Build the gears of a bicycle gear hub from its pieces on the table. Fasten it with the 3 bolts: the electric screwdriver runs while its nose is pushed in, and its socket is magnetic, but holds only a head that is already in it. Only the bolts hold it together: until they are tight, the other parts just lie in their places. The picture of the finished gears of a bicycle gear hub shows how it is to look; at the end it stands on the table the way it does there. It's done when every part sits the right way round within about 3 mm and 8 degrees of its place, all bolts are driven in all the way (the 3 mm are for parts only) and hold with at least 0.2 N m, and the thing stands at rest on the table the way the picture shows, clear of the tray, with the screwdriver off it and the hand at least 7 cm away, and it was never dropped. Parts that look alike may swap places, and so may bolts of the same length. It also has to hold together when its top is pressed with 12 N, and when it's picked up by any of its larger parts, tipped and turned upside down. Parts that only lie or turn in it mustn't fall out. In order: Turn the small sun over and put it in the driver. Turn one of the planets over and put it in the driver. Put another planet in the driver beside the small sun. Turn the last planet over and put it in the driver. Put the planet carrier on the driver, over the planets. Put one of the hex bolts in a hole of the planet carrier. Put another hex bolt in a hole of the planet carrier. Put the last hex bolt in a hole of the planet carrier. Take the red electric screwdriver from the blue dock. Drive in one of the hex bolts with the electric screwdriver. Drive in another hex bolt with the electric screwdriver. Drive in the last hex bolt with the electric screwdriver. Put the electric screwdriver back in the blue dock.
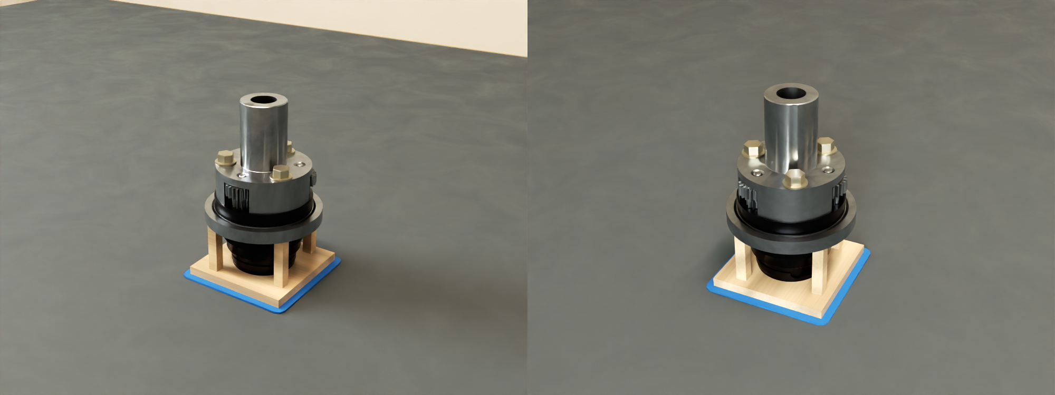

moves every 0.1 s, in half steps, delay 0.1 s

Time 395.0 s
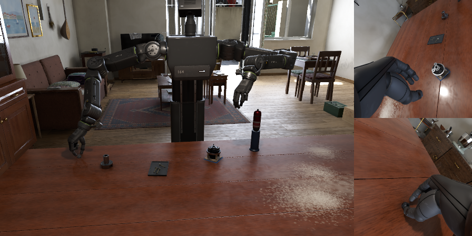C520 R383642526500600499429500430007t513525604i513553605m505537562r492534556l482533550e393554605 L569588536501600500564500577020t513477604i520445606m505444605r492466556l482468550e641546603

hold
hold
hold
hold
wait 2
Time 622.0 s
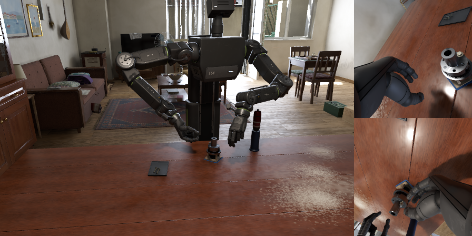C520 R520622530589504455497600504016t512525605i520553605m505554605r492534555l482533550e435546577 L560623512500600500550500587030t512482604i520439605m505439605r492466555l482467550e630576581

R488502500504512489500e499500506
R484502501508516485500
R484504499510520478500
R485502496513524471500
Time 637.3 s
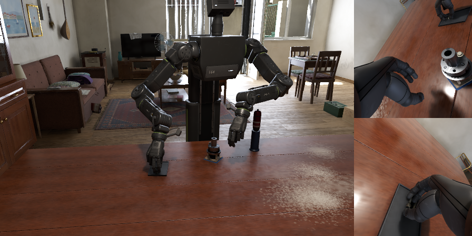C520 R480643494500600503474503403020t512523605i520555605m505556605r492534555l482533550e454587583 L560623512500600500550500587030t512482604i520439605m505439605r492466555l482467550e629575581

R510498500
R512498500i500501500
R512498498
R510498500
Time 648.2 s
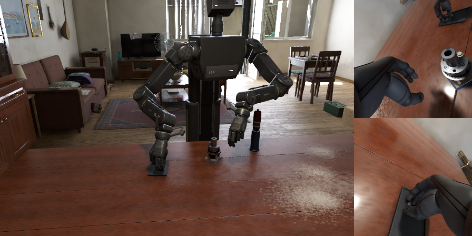C520 R483643494501600502470503405010t513528604i520551605m505551605r492534556l482533551e456589584 L560623512500600500550500587030t512482604i520439605m505439605r492466555l482467550e629575581

hold
R498498502
R498498502500498500500
hold
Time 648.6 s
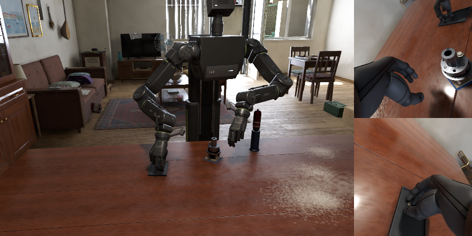C520 R483643494501600503470503405010t513528604i520551605m505551605r492534556l482533551e456589584 L560623512500600500550500587030t512482604i520439605m505439605r492466555l482467550e629575581

hold
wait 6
R500498502500502500500
R500498502500504500500
hold
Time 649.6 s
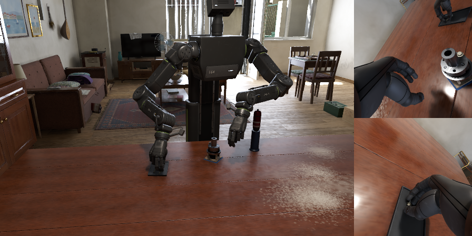C520 R483643494501600503470503405010t513528604i520551605m505551605r492534556l482533551e456589584 L560623512500600500550500587030t512482604i520439605m505439605r492466555l482467550e629575581

hold
hold
R501498504
hold
hold
R500498502
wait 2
R500504502
R500510502
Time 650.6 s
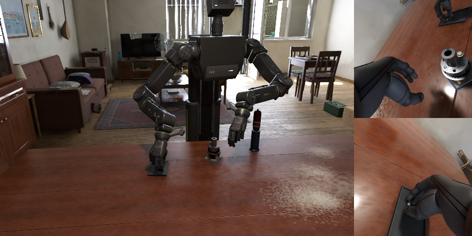C520 R483643494501600503469503405010t513528604i520551605m505551605r492534556l482533551e456589584 L560623512500600500550500587030t512482604i520439605m505439605r492466555l482467550e629575581

R501510504
hold
Rm500501500
hold
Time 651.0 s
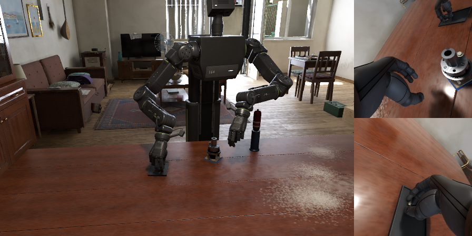C520 R483644494501600502469503405010t513528604i520551605m505550605r492534556l482533551e456590584 L560623512500600500550500587030t512482604i520439605m505439605r492466555l482467550e629575581

Ri500501501
Rm501501501
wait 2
Ri501501500
hold
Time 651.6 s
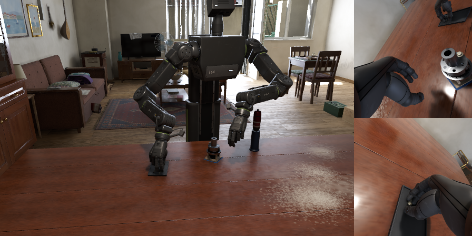C520 R483643494501600502469502405011t513528604i520551605m506551605r492534556l482533551e456590584 L560623512500600500550500587030t512482604i520439605m505439605r492466555l482467550e629575581

hold
hold
Ri500502501
R500504502502500500500
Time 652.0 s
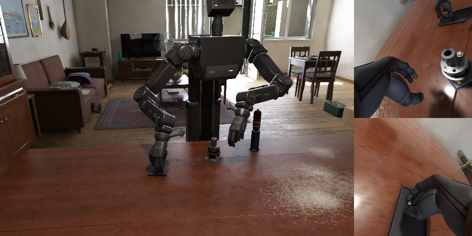C520 R482644494501600502469502405010t513528604i520550605m506551605r492534556l482533551e456590584 L560623512500600500550500587030t512482604i520439605m505439605r492466555l482467550e629575581

Rt500505500i500496500m500495500
Ri500495500
Rt500505500i500495500m500495500
Rt500499500i500494500m500495500
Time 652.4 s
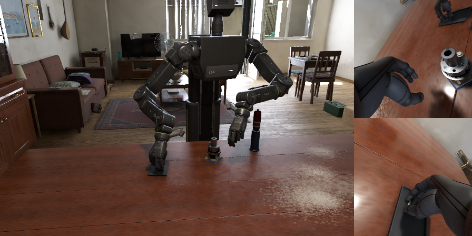C520 R482643494501600503469503405005t513530605i520548606m506547605r492534556l482533551e456590583 L560623512500600500550500587030t512482604i520439605m505439605r492466555l482467550e629575581

Rt500503499i499498499m499499499
Rt500505498m499499499r500500498l500500498
Rt500507498i499499499m500499499
Rr500500498l500500498
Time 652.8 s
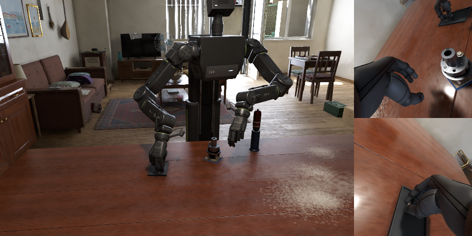C520 R483644494501600503469503405003t512531604i520546605m505546605r492534555l482533549e456590583 L560623512500600500550500587030t512482604i520439605m505439605r492466555l482467550e629575581

Rr500500498l500500498
Ri500497499
Rm499497499r500501499
hold
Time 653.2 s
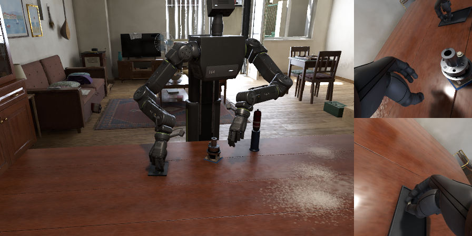C520 R482643494501600503469503405002t512531604i520546606m506546605r492534553l482533547e456590583 L560623512500600500550500587030t512482604i520439605m505439605r492466555l482467550e629575581

hold
hold
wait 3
R501496506
R503488506e491492495
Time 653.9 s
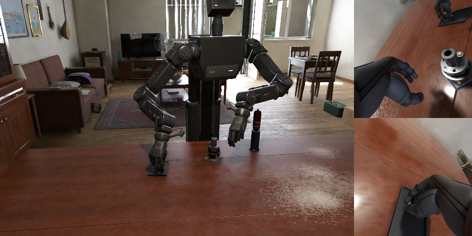C520 R482644494501600503469503405002t512531604i521546605m505545605r492535552l482533547e456590583 L560623512500600500550500587030t512482604i520439605m505439605r492466555l482467550e629575581

R503480506
R503476504
R503480504
hold
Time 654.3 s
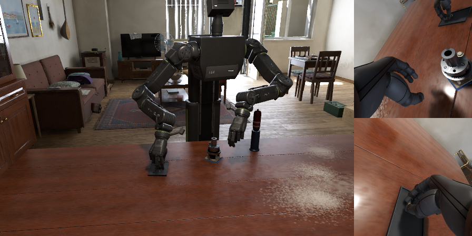C520 R483641494501600503469503405002t512531604i521546605m505546605r492535552l482533547e455588583 L560623512500600500550500587030t512482604i520439605m505439605r492466555l482467550e629576581

hold
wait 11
R500496502
R498492502
R498486502
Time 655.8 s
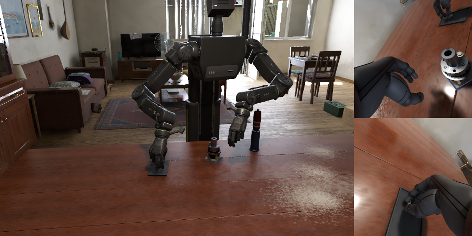C520 R483640494501600503469503405002t512531604i521546605m505546605r492535552l482533547e454588583 L560623512500600500550500587030t512482604i520439605m505439605r492466555l482467550e629575581

R498478502
R500468502
R502460502
R502458502
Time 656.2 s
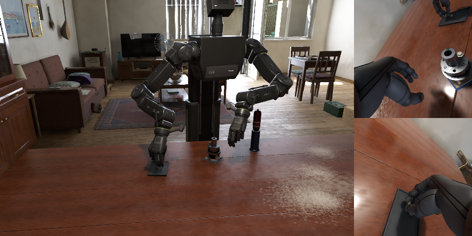C520 R482637494501600503469503405002t512531604i521546605m505546605r492535552l482533547e453586583 L560623512500600500550500587030t512482604i520439605m505439605r492466555l482467550e629575581

R501460504
R501466504
R501474504
R500482502
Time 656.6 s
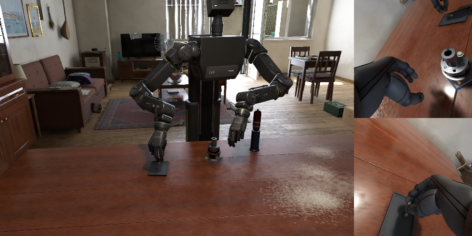C520 R482631494501600503469503405002t512531604i521546605m505546605r492535552l482533547e452585582 L560623512500600500550500587030t512482604i520439605m505439605r492466555l482467550e629575581

Ri499498499
hold
hold
hold
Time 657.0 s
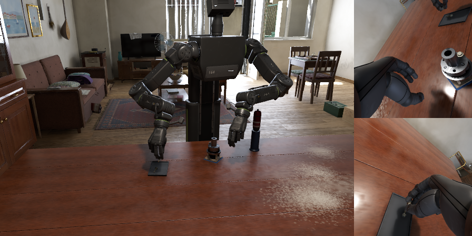C520 R482629494501600503469503405002t512531604i520546605m505546605r492535552l482533547e451584582 L560623512500600500550500587030t512482604i520439605m505439605r492466555l482467550e629576581

hold
Rt500504499
hold
hold
B499495505
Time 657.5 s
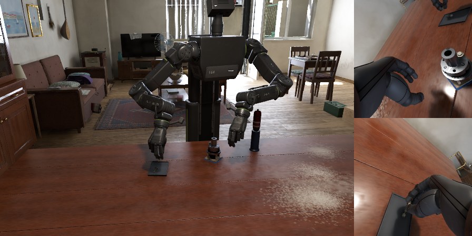C520 R482629494501600503469503405002t512531605i520546605m505545605r492535552l482533547e451584582 L560623512500600500550500587030t512482604i520439605m505439605r492466555l482467550e629576581

B498486515
B497475526
R496500501 B496464535
B496455544
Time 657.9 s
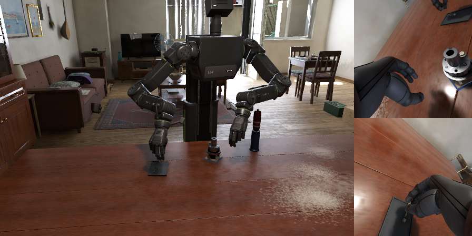C520 R484629491501600503473503404002t512531605i520546605m505545605r492535552l482533547e448584577 L561623512500600500546500589030t512482604i520439605m505439605r492466555l482467550e626575583

B495449551
Ri499498500 B495445556
B495443558
B495443558
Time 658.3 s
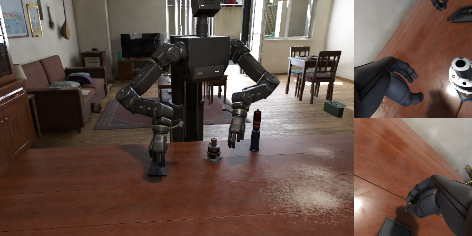C520 R485629476501600503488503401002t512531605i520546605m505545605r492535552l482533547e438584556 L558623508500600500532500595030t512482604i520439605m505439605r492466555l482467550e613576589

B495445555
B496449551
B496456545
B496464536
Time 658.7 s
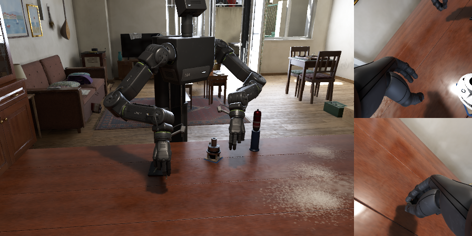C520 R491629461500600504504504400002t512531605i520546606m505545605r492535552l482533547e431584532 L557623504500600500516500599030t512482604i520439605m505439605r492466555l482467550e598575594

B497474526
B498485515
hold
hold
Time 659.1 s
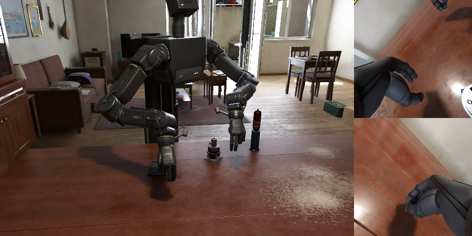C520 R494629453500600504513504401002t512531605i520546606m505545605r492535552l482533547e429584519 L557623502500600500508500600030t512482604i520439605m505439605r492466555l482467550e591576595

hold
hold
hold
hold
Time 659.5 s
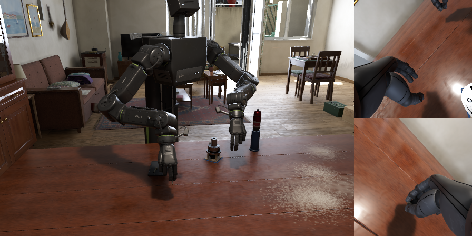C520 R495629454500600503513503401002t512531605i520546606m505545605r492535552l482533547e429584519 L558623503500600500508500600030t512482604i520439605m505439605r492466555l482467550e590576595

hold
hold
hold
hold
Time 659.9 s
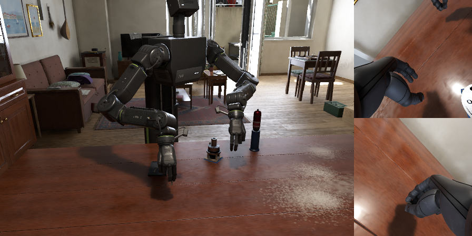C520 R495629453500600503513503401002t512531605i520546606m505545605r492535552l482533547e429584519 L557623503500600500508500600030t512482604i520439605m505439605r492466555l482467550e590575595

hold
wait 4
Ri500497499
hold
hold
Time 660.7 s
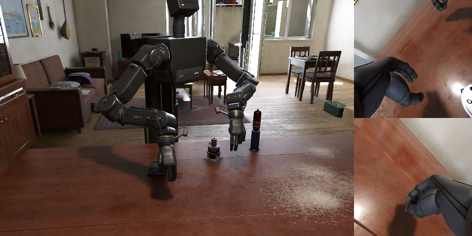C520 R495629453500600503513503401002t512531605i520546606m505545605r492535552l482533547e429584519 L557623503500600500508500600030t512482604i520439605m505439605r492466555l482467550e590576595

hold
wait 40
L501498504500502500500
R501496506503500495500 L503498506500504500500
R504494511509500490500 L507498507500510500500
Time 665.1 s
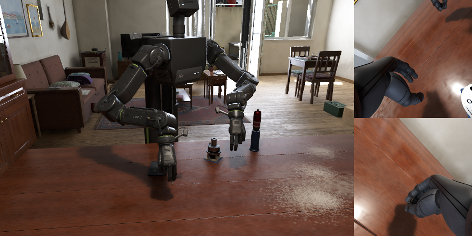C520 R495629454500600504513504401002t512531605i520546606m505545605r492535552l482533547e429584519 L558623503500600500509500600030t512482604i520439605m505439605r492466555l482467550e590575595

R505490517513500484500 L512498508500518500500
R506488521521502478500 L516498511498526500500
R507488527526502471500 L519498515498532500500
R507486531529502467500 L523498518498536500500
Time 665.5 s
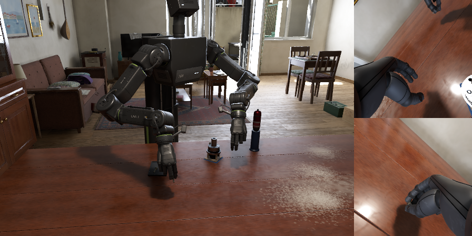C520 R496628456509599512513511401002t512531605i520546606m505545605r492535552l482533547e428584520 L559623504500600500519500598030t512482604i520439605m505439605r492466555l482467550e592575596

R508486535530500464500 L521498519500534500500
R510488535532500464500 L519498519500530500500
R508490537535498466500 L515498516500524500500
R510490535535496466500 L510496512500516500500
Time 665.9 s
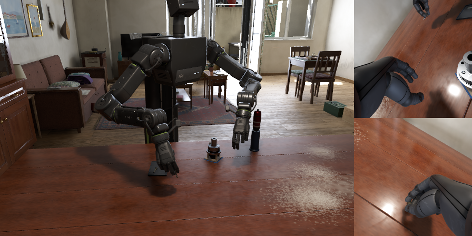C520 R498626462528592528516525404002t512531605i520546606m505545605r492535552l482533547e425584523 L563623506500600500536500593030t512482604i520439605m505439605r492466555l482467550e595573598

R508490535535496466500
R510488535532494464500e496506511 L503498504500504500500
R510488535532492464500e493498505
R512488536535490466500e494494499
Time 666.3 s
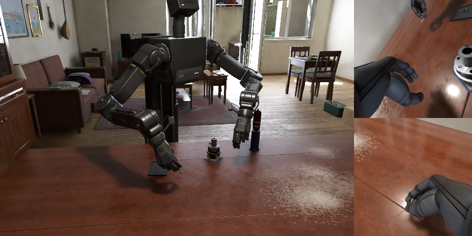C520 R500624468544578545524538411002t512531605i520545606m505545605r492535552l482533547e425586525 L564623507500600500541500591030t512482604i520439605m505439605r492466555l482467550e596572599

R513490538535490466500e498496498
R517490540535488468500e501496496
R517490540533486468500e503496491
R519490539533484468500e504494487
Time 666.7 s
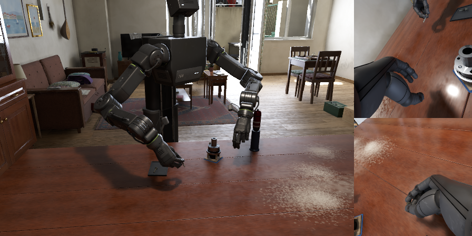C520 R503622474553558562538549421002t512531605i520545606m505545605r492535552l482533547e424585526 L564623507500600500541500591030t512482604i520439605m505439605r492466555l482467550e596572599

R521490541533482468500e509496484
R525490540533482470500e515498481
R527492542534480472500e523500478
R529492542534478474500e528502475
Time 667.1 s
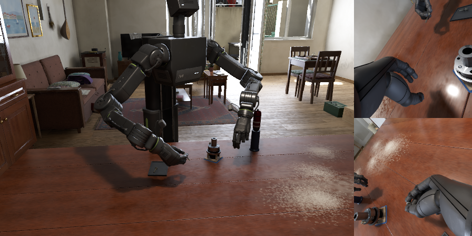C520 R506620481555536576554554436002t512531605i520545606m505545605r492535552l482533547e425584524 L564623507500600500541500591030t512482604i520439605m505439605r492466555l482467550e596572599

R530492546535476478500e532502472
R532490547535474482500e537502469
R539490548534472486500e545502466
R543492548534470494500e551502465
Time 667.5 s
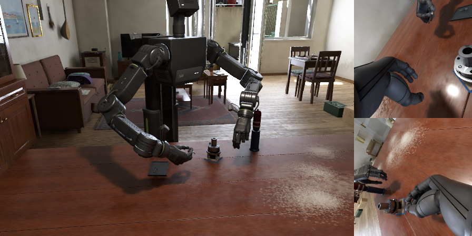C520 R512618489545510589570558458002t512531605i520545606m505545605r492535552l482533547e431584518 L564623507500600500541500591030t512482604i520439605m505439605r492466555l482467550e596572599

R548494547533472503500e554498460
R550498546533474513500e551488455
R550500542528478522500e549478451
R547500537523480531500e547474452
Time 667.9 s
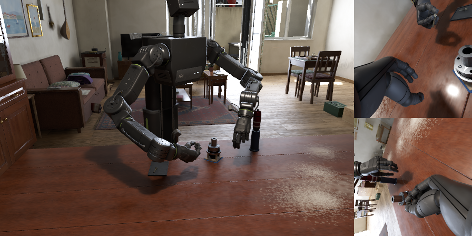C520 R519617496532496595573565478002t512531605i520545606m505545605r492535552l482533547e437584514 L564623507500600500541500591030t512482604i520439605m505439605r492466555l482467550e596572599

R543502529519484539500e545472456
R541502524514488544500e544472458
R537502516510492547500e542468460
R534502510506496548500e542466462
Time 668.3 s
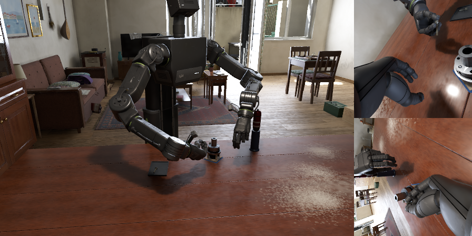C520 R526618500525491596559581492002t512531605i520545606m505545605r492535552l482533547e444580506 L564623507500600500541500591030t512482604i520439605m505439605r492466555l482467550e596572599

R532502507504498548500e545464464
R529502505502498548500e547462464 L499498504
R527504504500498549500e549460465
R525504502498498549500e551458467
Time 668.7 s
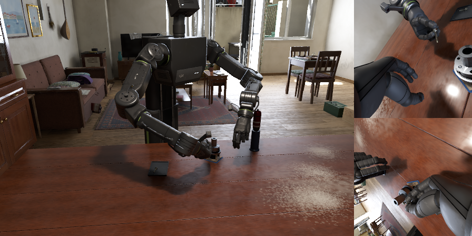C520 R531618501525494597535593496001t512531605i520545606m505545605r492535552l482533547e451574500 L564623507500600500541500591030t512482604i520439605m505439605r492466555l482467550e596572599

R523506502496500549500e554456469
R521506505496500545500e554458471
R520506511496500539500e549462478
R519504519497500531500
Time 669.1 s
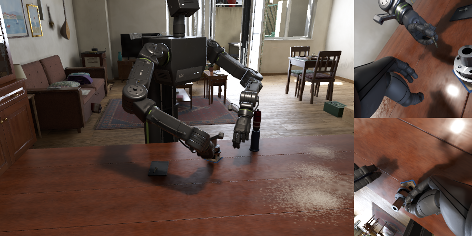C520 R535620501525502597510599496001t512531604i520545606m505545605r492535552l482533547e458567495 L564623507500600500541500591030t512482604i520439605m505439605r492466555l482467550e596572599

R517504530497500521500e528476487
R515502538e518478489
R513502542
R509502541498500502500
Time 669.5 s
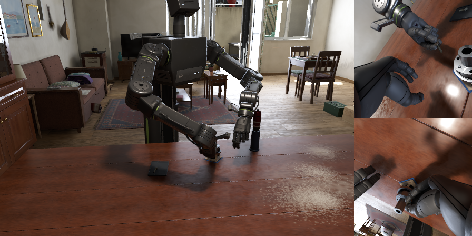C520 R538621506525506597498600495001t512531604i520545606m505545605r492535552l482533547e463563493 L564623507500600500542500591030t512482604i520439605m505439605r492466555l482467550e596572599

R506502534
R504502522
R502502512
hold
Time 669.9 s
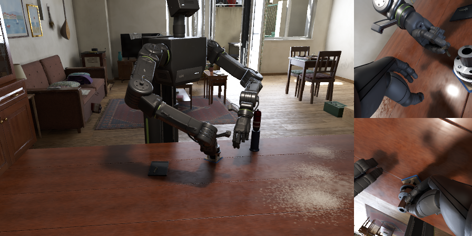C520 R539622510525506597497600494001t512531604i520545606m505545605r492535552l482533547e463562492 L564623507500600500541500591030t512482604i520439605m505439605r492466555l482467550e596572599

hold
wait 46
Rt501504499
hold
hold
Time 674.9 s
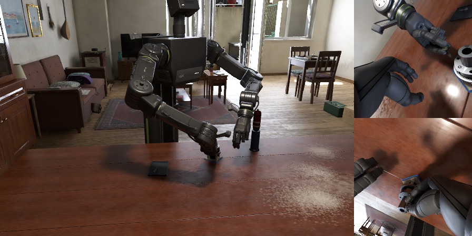C520 R539622511525506597497600494001t512531604i520545606m505545605r492535552l482533547e463562492 L564623507500600500541500591030t512482604i520439605m505439605r492466555l482467550e596572599

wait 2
R499498504500500498500
R497498507499500494500t500504499
R496500511498502486500
R494500513496502478500
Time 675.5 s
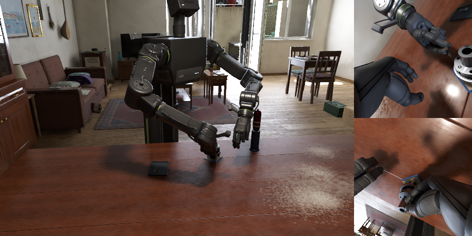C520 R539622511525506597498600494001t512531605i520545606m505545605r492535552l482533547e463562492 L564623507500600500541500591030t512482604i520439605m505439605r492466555l482467550e596572599

R493500517495502472500
R491500518495504468500e465502506
R491502518495504468500
R491504516497504470500
